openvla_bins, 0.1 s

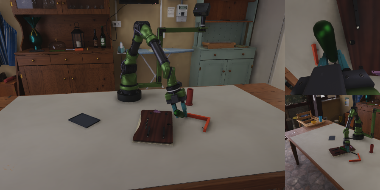R 194 96 959, 32 92 22, -91 23 36, 33. Camera 507, 0 -93 -36

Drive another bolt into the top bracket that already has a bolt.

127 128 127 128 128 128 0
